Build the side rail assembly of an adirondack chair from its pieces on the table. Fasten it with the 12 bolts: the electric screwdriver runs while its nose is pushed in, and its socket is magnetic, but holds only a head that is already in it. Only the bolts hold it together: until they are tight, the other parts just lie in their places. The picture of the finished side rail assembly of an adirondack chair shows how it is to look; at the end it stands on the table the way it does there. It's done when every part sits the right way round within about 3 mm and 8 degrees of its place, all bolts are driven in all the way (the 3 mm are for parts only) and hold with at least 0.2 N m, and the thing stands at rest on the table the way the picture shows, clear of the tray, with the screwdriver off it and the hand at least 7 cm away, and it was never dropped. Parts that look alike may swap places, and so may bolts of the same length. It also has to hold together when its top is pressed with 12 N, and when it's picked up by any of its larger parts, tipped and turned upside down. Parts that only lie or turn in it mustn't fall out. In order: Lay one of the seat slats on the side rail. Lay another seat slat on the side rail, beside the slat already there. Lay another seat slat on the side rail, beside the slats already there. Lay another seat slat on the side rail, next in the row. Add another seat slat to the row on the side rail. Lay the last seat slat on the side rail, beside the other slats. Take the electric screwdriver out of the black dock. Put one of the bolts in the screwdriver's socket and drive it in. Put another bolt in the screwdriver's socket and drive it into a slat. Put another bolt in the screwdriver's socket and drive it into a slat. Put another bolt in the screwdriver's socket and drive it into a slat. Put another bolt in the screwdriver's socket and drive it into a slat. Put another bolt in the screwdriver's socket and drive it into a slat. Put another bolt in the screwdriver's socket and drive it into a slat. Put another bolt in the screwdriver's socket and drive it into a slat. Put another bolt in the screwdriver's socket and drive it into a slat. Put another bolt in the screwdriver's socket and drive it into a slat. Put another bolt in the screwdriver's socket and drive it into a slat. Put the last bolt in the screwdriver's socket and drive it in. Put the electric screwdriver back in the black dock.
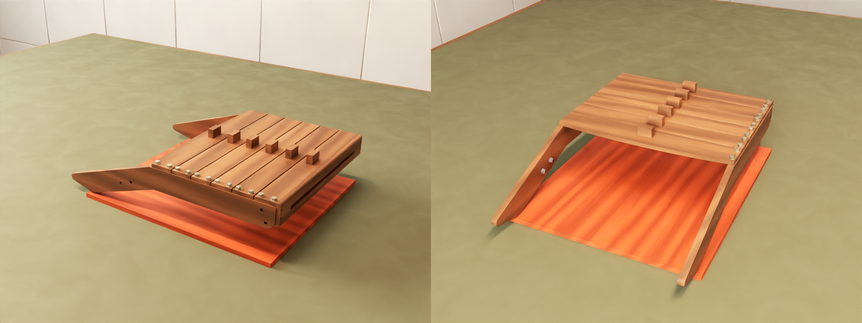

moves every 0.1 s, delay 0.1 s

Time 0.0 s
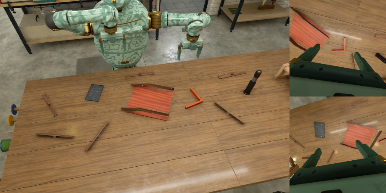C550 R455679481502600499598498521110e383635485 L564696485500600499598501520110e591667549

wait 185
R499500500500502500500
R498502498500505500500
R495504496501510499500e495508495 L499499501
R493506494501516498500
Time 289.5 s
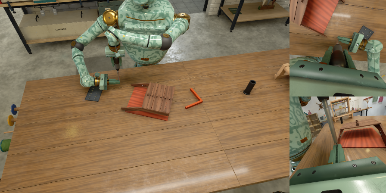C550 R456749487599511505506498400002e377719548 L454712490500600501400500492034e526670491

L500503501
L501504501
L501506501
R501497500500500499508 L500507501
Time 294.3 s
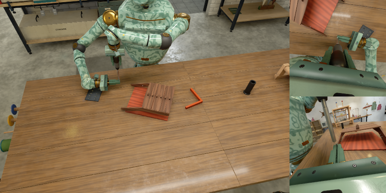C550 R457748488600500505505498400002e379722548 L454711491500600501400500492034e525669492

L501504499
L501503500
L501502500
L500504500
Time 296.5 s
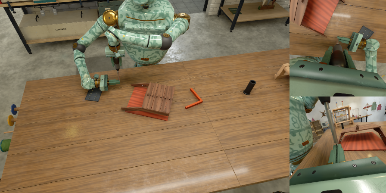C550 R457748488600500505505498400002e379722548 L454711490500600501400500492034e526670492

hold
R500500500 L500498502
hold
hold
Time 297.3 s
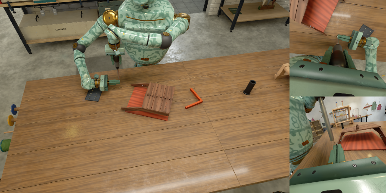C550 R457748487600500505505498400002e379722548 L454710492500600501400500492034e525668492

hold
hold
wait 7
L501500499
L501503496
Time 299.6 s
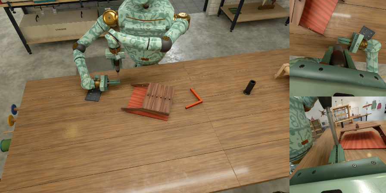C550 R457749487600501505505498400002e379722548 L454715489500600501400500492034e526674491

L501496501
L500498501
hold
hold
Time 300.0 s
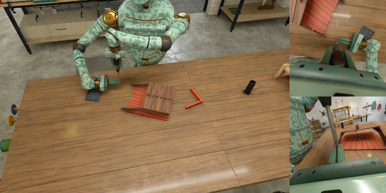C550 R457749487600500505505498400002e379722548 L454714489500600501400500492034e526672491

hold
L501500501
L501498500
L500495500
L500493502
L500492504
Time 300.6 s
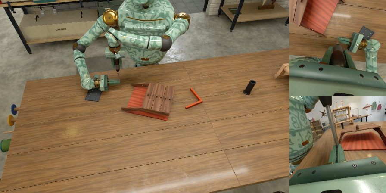C550 R457748487600500505505498400002e379722548 L454713489500600501400500492034e526672491

L500492506
L499493508
L499495506
hold
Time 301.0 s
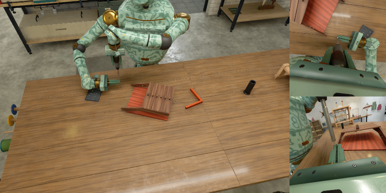C550 R457748487600500505505498400002e379722548 L454710492500600501400500492034e525669492

hold
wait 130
L501500498
L502503495
L503505495
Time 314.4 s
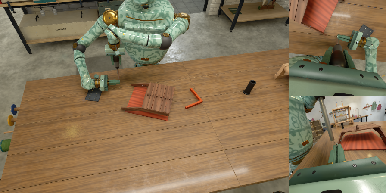C550 R457748487600500505505498400002e379722548 L454710492500600501400500492034e525669492

L502505497
L501504499
L500502500
L500503500
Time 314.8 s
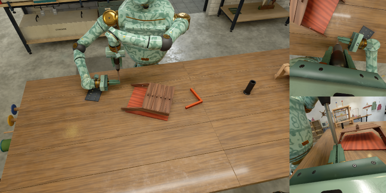C550 R457748487600500505505498400002e379722548 L454713490500600501400500492034e526671491

L500505501
L501505501
L501506501
L501505501
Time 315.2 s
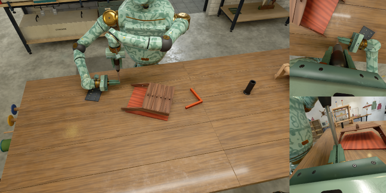C550 R456749487600501505505498400002e379722548 L454714490500600501400500492034e526673491

hold
L501499501
L500495501
L500496501
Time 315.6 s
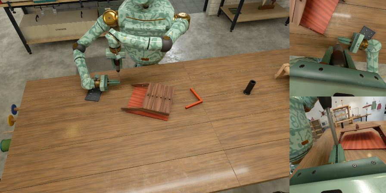C550 R457749487600501505505498400002e379722548 L454715490500600501400500492034e526673491

L500498501
hold
hold
hold
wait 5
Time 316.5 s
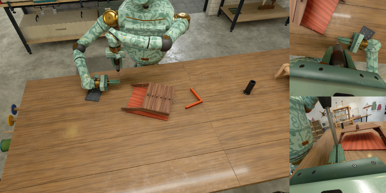C550 R457748487600500505505498400002e379722548 L454714490500600501400500492034e526672491

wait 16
R501500501499500500514
R501500501499500500512
L501498500
R500499500 L506492499
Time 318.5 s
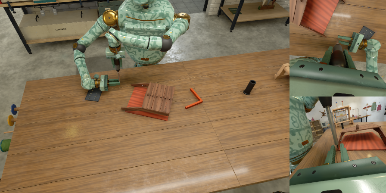C550 R457749488600500505505497400014e380722548 L454714490500600501400500492034e526672491

L514485497
R498497497501500502500 L523486488
R495494493501501503500 L531492478
R507490486500502506500 L535494471
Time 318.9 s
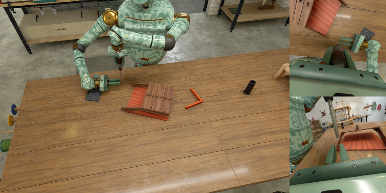C550 R456748487600501505505498400014e379722547 L460710487500600501400500492034e532669489

R525485479501502509500 L536493468
R535481475501502510500 L537493468
R536480473501503510500e508490473 L538494470
R536481472501504511500 L538495471
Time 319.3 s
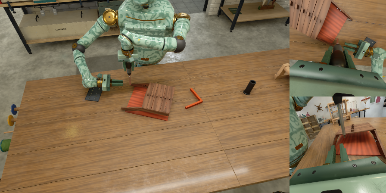C550 R465742478599512503503500400014e381719541 L476707473500600501400500492034e545669485

R535484472501504511503 L537496472
R536487472500504511500 L538497472
R537490471500505511497 L538499471
R539494471501505511500 L539499470e521509499
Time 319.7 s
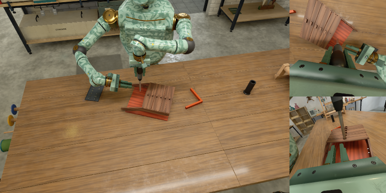C550 R480736465596528498498501400014e387714527 L492706460500600501400500492034e558671483

R539499472501505511500 L539498470
R539503472500505511497 L538499471
R539504472500505511500 L538499471
R539505471500506511497 L539499472
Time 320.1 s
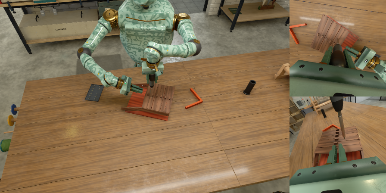C550 R497735452590543492491502400008e400709512 L510706446500600501400500492034e567674483

R538505470499506510500 L539499472
R537505470499506510506 L537500473
R536506471500506510500 L534502475
R534507474499506510497 L523507482
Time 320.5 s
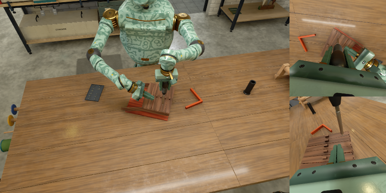C550 R514737439582556486483500401002e420702501 L527707433500600501400500492034e572675484

R530509477499505509500 L511513491
R518513485499504505500 L503510498
R507517494
R501513499500501501500
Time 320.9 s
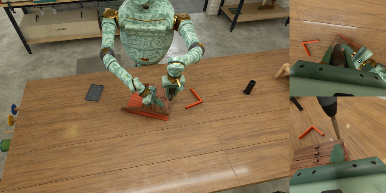C550 R526742429574565481477498403000e440698497 L534711428500600501400500492034e572679484

hold
hold
hold
L499499501
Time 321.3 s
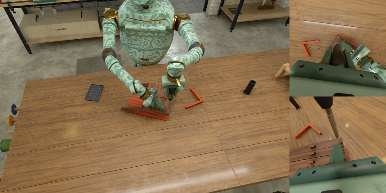C550 R527745429573565480476498403000e442699497 L533711428500600501400500492034e572679484

hold
hold
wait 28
R500501500
R500502500
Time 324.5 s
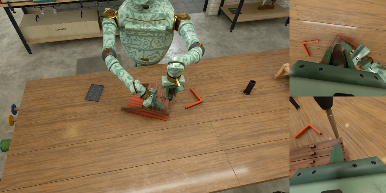C550 R527745429573565480476498403000e442699497 L533711428500600501400500492034e572679484

R500502501
R500502501499500500500
R500502500
R500502500
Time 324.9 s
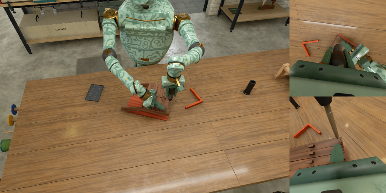C550 R527747428573565480476497403000e443700497 L533711428500600501400500492034e572679484

R501502501
R500502501
R499499501
hold
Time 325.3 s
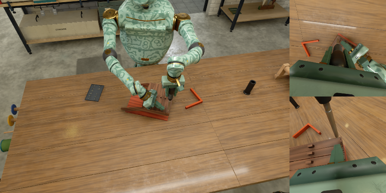C550 R527747428573565480476497403000e444700498 L533711428500600501400500492034e572679484

R500499500
hold
hold
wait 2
L500499499
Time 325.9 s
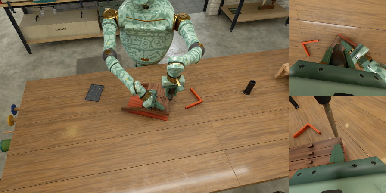C550 R527747428573565480476497403000e443700498 L533711428500600501400500492034e572679484

L499500497
L498501496
L498501497
L499499498
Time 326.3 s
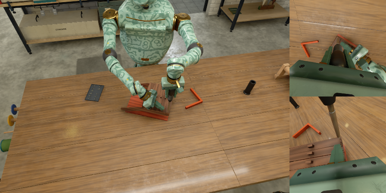C550 R527747428573565480476497403000e443700498 L533712426500600501400500492034e570679483

L500498500
L500498501
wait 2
L500499501
R500500501 L500501501
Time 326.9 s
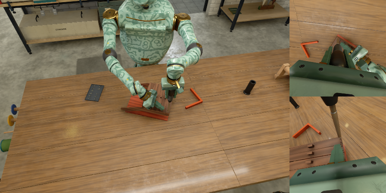C550 R527747428573565480476497403000e443700498 L533712426500600501400500492034e569679483

L499502500
L499501500
R500500501 L500500500
hold
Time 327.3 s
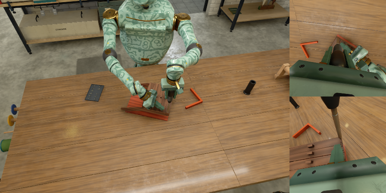C550 R527747428573565480476497403000e443700498 L532714426500600501400500492034e569680483

L501499500
L502499501
hold
L500500502
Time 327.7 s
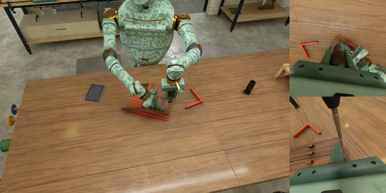C550 R527747428573565480476497403000e443700498 L533714426500600501400500492034e569680483

L499500502
L498500502
L498500501
L499500500
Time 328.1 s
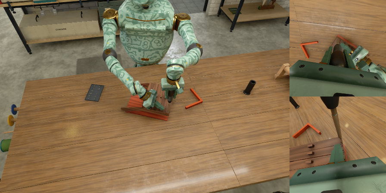C550 R527747428573565480476497403000e443700498 L533714426500600500400500492034e570680483

L500498499
L501498499
L501499500
L500500501
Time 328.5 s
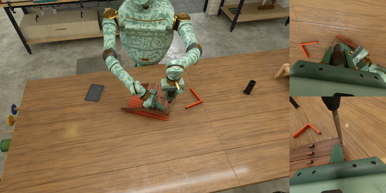C550 R527747428573565480476497403000e443700498 L533714426500600501400500492034e569680483

hold
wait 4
L500499501
L500500501
L500501501
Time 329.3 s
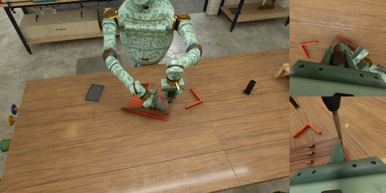C550 R527747428573565480476497403000e443700498 L532715426500600501400500492034e569681483

L500501501
hold
L500500501
L500500502
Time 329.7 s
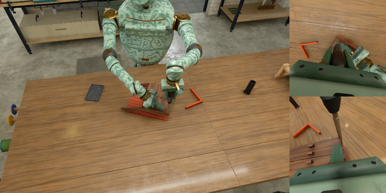C550 R527747428573565480476497403000e443700498 L533715426500600501400500492034e569681483

L499500501
hold
L498499499
L499499499
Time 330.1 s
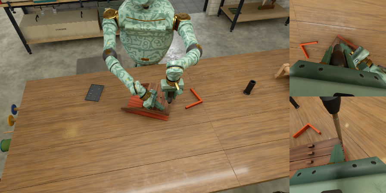C550 R527747428573565480476497403000e443700498 L532715426500600501400501492034e569681483

L500499499
L502499500
hold
L501499501
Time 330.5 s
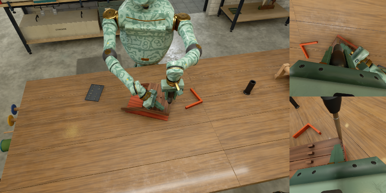C550 R527747428573565480476497403000e443700498 L533715426500600501400500492034e569681483

L500499502
L499499502
L499499501
L499499500
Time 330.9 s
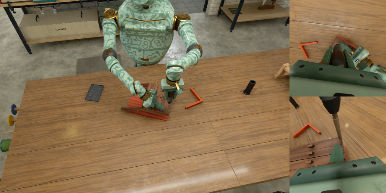C550 R527747428573565480476497403000e443700498 L532715426500600501400500492034e570681483

hold
hold
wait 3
L500503500
L500507501
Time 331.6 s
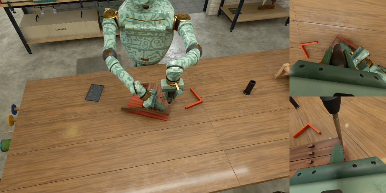C550 R527747428573565480476497403000e443700498 L532715426500600501400500492034e569681483

L499511501
L500512500
hold
hold
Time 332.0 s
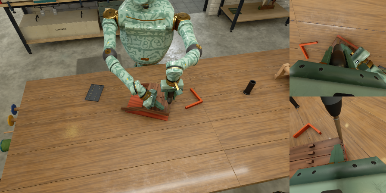C550 R527747429573565480476497403000e444700498 L532717426501600500400501492034e569682483

L500509500
hold
L500508500
hold
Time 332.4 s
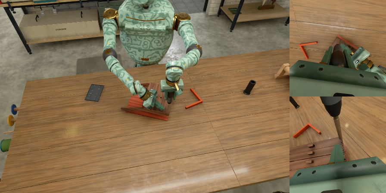C550 R527747429573565480476497403000e443700498 L532717426501600500400501492034e569682483

hold
hold
L500508500
hold
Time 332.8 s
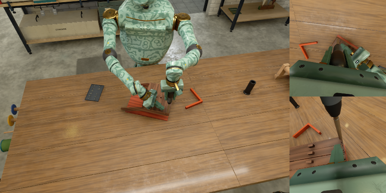C550 R527747429573565480476497403000e443700498 L532717426501600500400501492034e569682483

hold
L500508500
hold
L500508500
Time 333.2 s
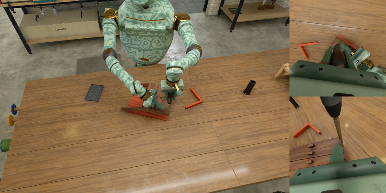C550 R527747429573565480476497403000e443700498 L532717426501600500400501492034e569682483

hold
L500508500
hold
L500509500
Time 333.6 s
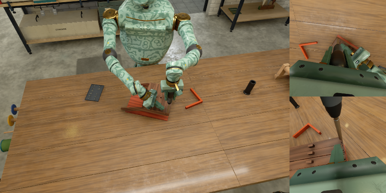C550 R527747429573565480476497403000e443700498 L532717426501600500400501492034e569682483

hold
L500508500
hold
L500508500
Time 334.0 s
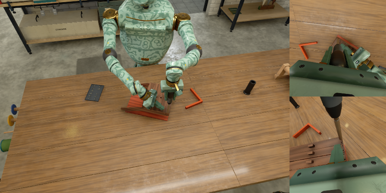C550 R527747429573565480476497403000e443700498 L532717426501600500400501492034e569683483

hold
L500508500
hold
L500508500
